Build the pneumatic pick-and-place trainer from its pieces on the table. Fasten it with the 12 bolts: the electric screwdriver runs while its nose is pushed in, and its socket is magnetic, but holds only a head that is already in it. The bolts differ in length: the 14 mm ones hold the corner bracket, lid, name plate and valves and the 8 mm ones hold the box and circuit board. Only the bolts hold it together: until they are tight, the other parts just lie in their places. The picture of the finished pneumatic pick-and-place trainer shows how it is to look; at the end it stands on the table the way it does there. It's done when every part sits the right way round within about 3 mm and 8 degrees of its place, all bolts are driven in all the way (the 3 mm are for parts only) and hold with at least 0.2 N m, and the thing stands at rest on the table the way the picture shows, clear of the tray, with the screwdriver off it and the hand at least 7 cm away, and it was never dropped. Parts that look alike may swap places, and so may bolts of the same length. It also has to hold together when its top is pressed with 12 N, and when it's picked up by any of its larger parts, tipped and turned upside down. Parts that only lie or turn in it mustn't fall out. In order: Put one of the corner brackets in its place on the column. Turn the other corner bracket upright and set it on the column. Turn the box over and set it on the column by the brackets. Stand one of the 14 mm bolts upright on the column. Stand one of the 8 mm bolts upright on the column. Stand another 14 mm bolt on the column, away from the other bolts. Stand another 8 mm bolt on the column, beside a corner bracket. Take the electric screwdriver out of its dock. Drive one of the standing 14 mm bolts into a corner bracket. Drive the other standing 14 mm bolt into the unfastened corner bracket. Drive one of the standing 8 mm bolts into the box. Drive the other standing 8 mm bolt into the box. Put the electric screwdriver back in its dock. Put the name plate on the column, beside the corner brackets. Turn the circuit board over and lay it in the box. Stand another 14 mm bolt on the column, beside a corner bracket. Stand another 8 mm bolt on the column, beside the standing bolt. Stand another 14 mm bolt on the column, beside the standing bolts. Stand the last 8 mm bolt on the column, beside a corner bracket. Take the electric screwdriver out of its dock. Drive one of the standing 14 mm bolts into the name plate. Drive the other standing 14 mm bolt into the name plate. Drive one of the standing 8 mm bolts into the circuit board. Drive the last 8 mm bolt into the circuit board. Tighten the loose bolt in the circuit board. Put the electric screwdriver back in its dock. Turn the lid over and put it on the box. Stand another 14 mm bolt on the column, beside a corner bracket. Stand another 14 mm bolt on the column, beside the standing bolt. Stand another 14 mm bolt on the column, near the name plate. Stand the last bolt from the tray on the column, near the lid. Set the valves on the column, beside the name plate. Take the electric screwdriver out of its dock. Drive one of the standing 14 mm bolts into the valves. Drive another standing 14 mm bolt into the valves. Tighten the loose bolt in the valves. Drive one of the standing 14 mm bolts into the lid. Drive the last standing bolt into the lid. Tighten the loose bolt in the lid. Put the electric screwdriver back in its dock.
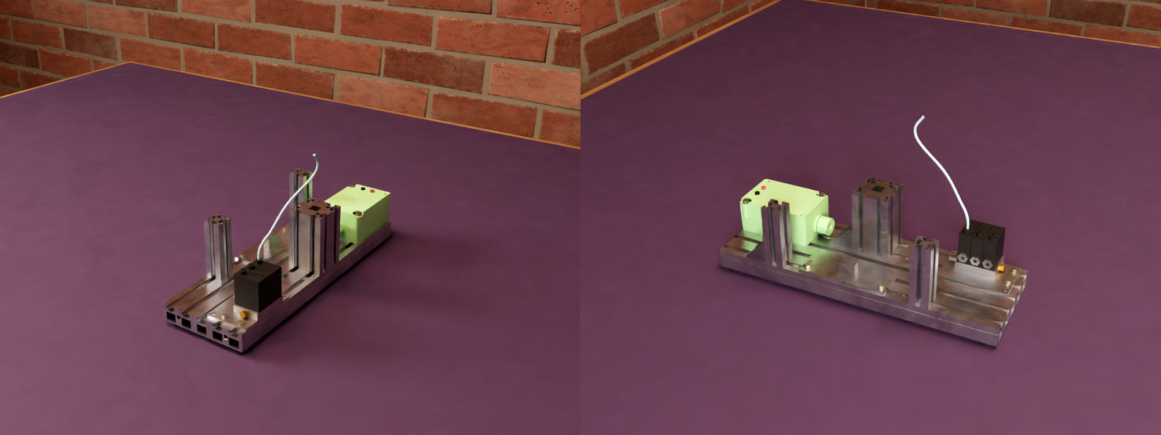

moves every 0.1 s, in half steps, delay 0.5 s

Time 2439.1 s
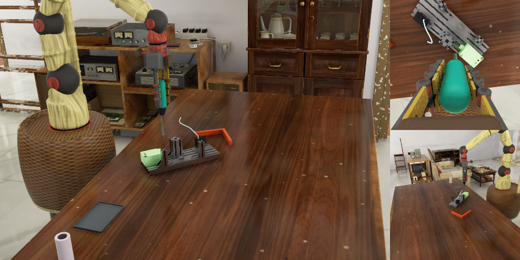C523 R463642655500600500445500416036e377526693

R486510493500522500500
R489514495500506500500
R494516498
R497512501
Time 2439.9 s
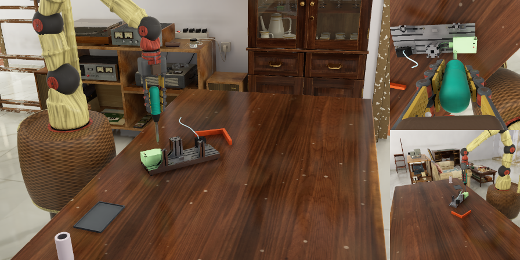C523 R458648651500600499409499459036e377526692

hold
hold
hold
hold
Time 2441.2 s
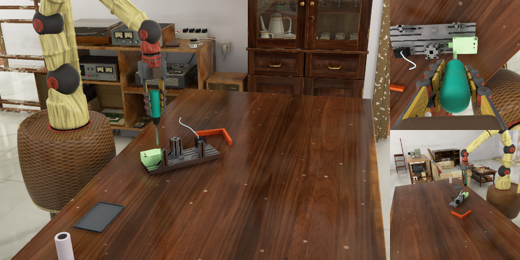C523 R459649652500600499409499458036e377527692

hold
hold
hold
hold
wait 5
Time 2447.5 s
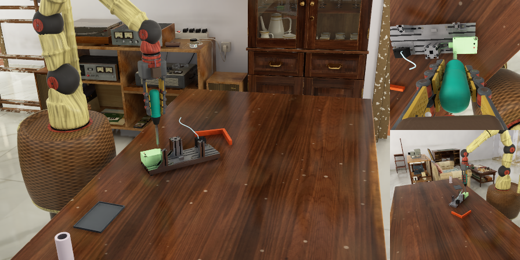C523 R459649652500600499409499458036e377527692

hold
hold
hold
hold
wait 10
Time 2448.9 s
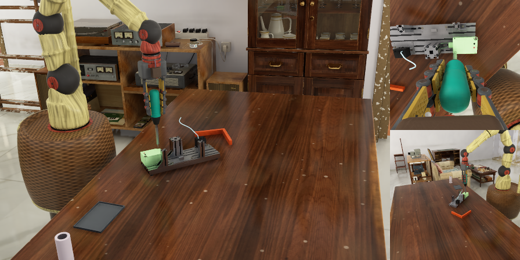C523 R459649652500600499409499458036e377527692

hold
hold
hold
hold
hold
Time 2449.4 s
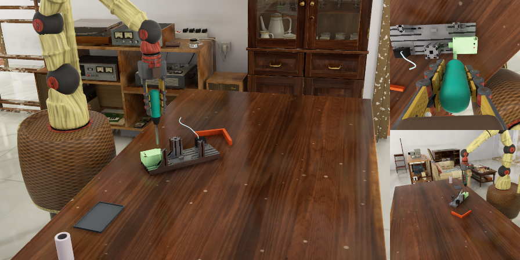C523 R459649652500600499409499458036e377527692

hold
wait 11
R498498499
R497500498
R496500499
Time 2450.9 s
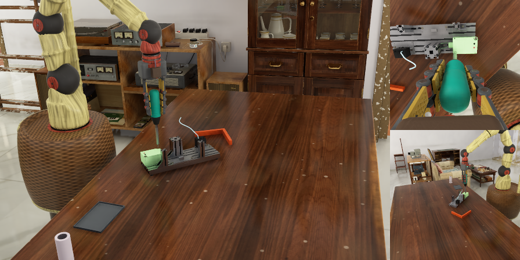C523 R459649652500600499409499458036e377527692

R496500499
R497500501
hold
R499500502
R497502501
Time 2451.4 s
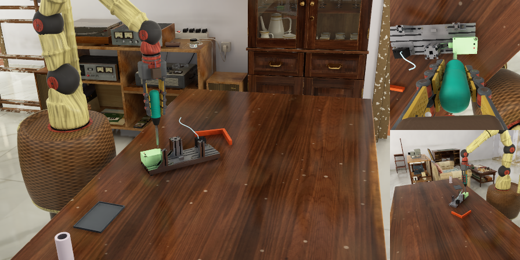C523 R458650651500600499409499458036e378527692

hold
R498492499
hold
hold
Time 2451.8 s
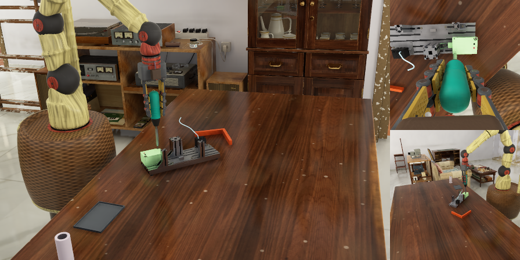C523 R458651652500600499409499458036e378527692

R497496501
hold
hold
hold
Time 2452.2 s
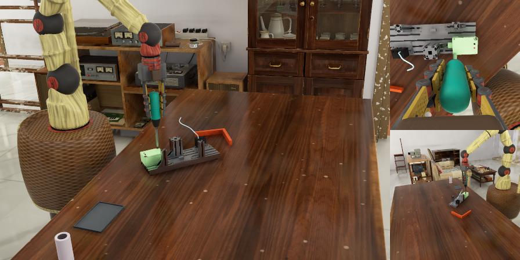C523 R458651652500600499409499458036e378527692

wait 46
R498496499
hold
R499496497
R501496498
R500498500
R498498503
hold
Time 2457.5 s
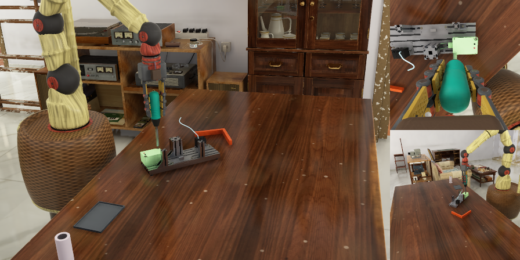C523 R458651652500600499409499458036e378527692

R494496501
hold
R495496497
R497496498
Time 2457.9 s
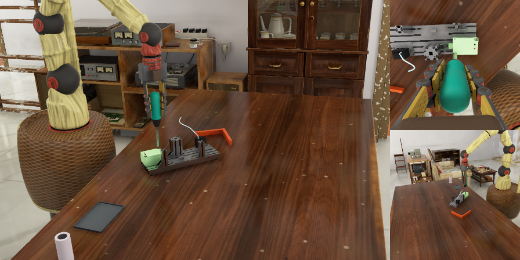C523 R459652652499600499409499458036e379527692

hold
R499498497
hold
R500496500
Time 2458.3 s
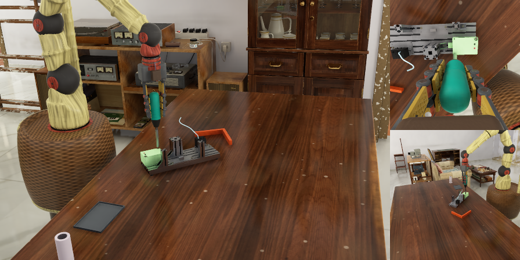C523 R458652651500600499409500458036e378527692

R499496502
hold
R497496501
hold
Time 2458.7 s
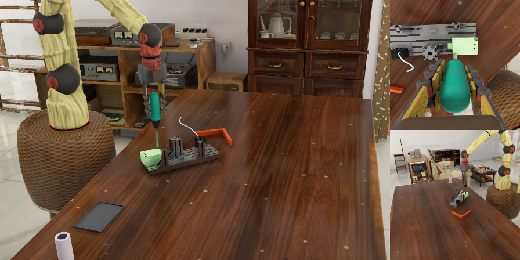C523 R458652651500600500409500458036e379527691

hold
hold
hold
hold
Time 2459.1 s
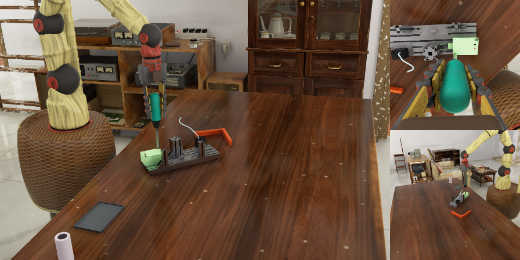C523 R459652651500600499409499458036e379527691

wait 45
R497496501
hold
R497498501
R497498501
R497500501
hold
R497494501
hold
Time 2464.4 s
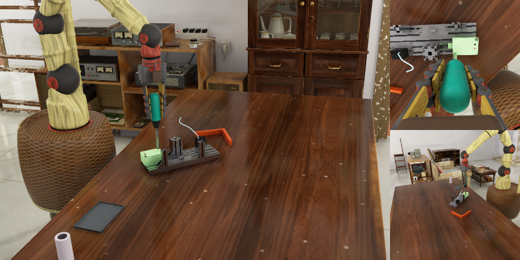C523 R458653652500600499409499458036e379527692

hold
hold
hold
hold
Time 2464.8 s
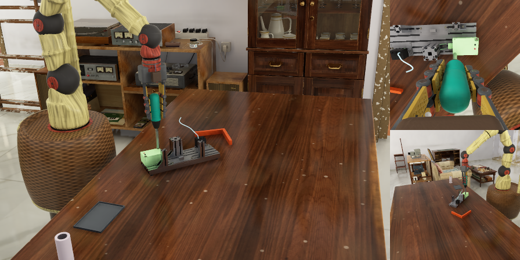C523 R458653652500600499409499458036e379527692

hold
hold
hold
hold
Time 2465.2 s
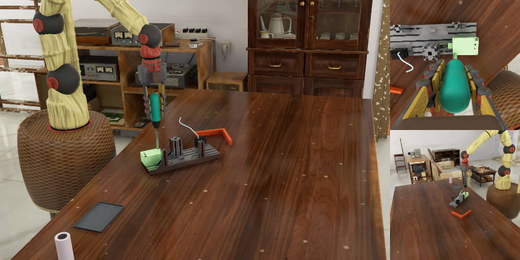C523 R458653652500600499409499458036e379527692

hold
hold
hold
hold
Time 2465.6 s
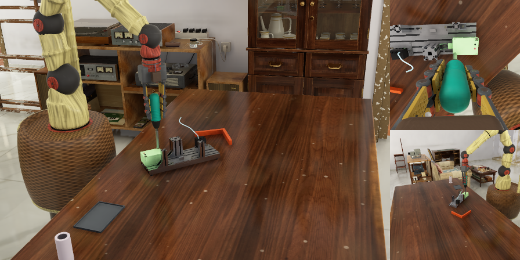C523 R458653652500600499409499458036e379527692

hold
hold
hold
hold
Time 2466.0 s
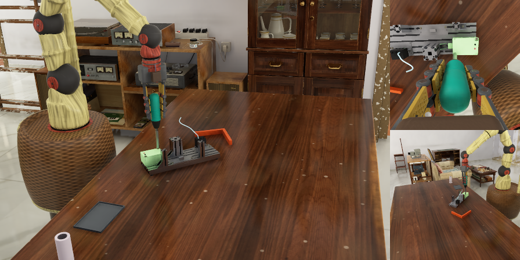C523 R458653652500600499409499458036e379527692

hold
hold
hold
hold
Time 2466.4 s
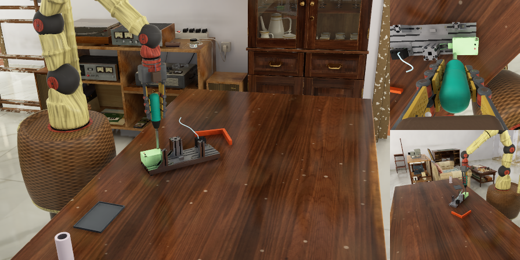C523 R458653652500600499409499458036e379527692

hold
hold
hold
hold
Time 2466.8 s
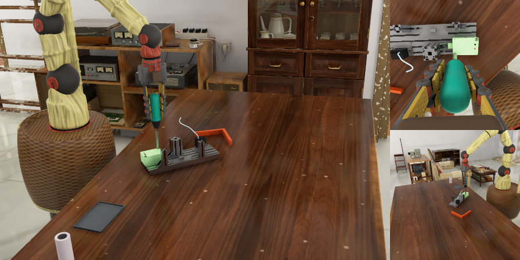C523 R458653652500600499409499458036e379527692

hold
hold
hold
hold
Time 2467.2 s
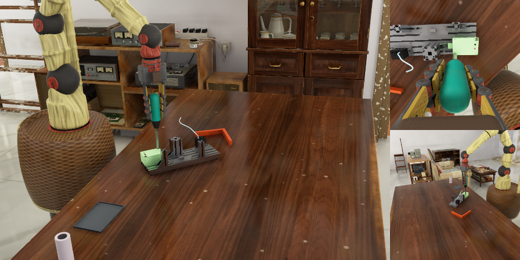C523 R458653652500600499409499458036e379527692

hold
hold
hold
hold
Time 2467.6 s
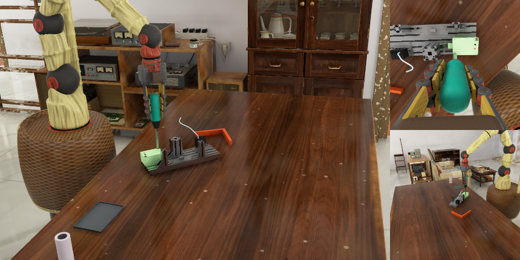C523 R458653652500600499409499458036e379527692

hold
hold
hold
hold
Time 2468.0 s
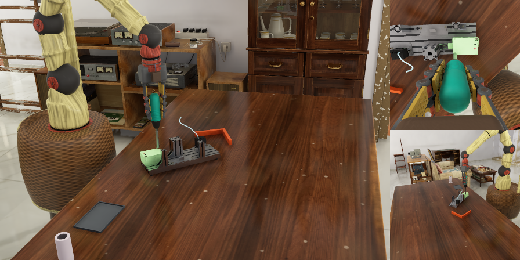C523 R458653652500600499409499458036e379527692

hold
hold
hold
hold
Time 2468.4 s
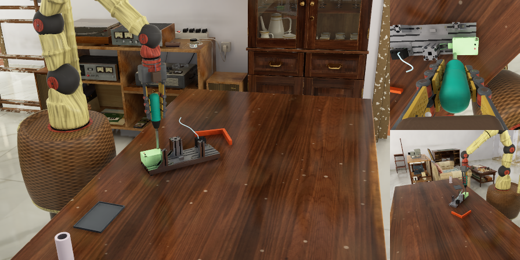C523 R458653652500600499409499458036e379527692

hold
hold
hold
hold
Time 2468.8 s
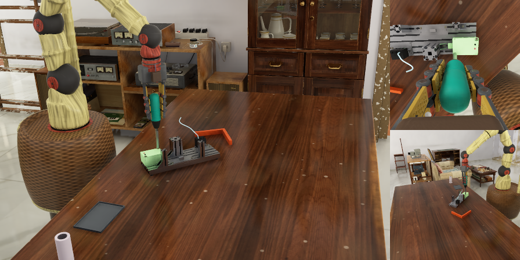C523 R458653652500600499409499458036e379527692

hold
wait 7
R498496499
hold
R500498500
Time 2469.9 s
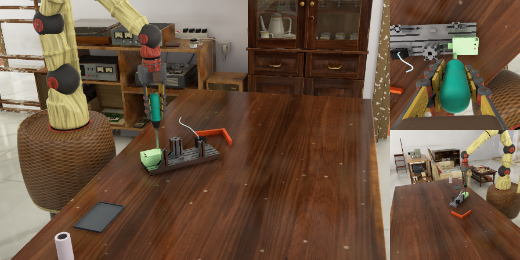C523 R458653652500600499409499458036e379527692

R499498502
hold
R496498502
R494498501
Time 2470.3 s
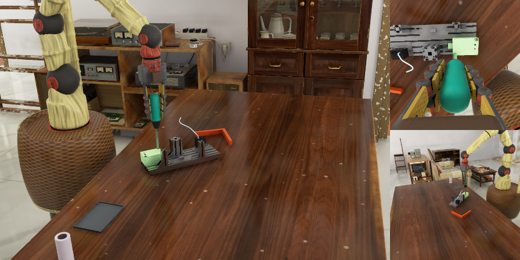C523 R458653652500600499409499458036e379527691

R494496501
R496496499
R497496498
R498496496
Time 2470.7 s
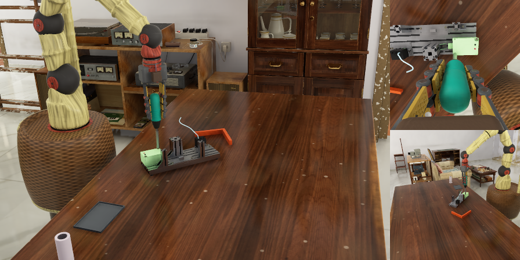C523 R459653652500600499409499458036e379527692

R499496497
hold
R499496502
hold
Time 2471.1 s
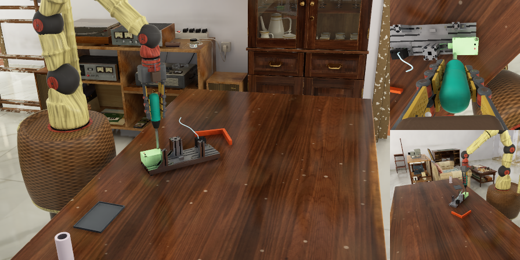C523 R458653652500600499409500458036e379527692

hold
hold
hold
hold
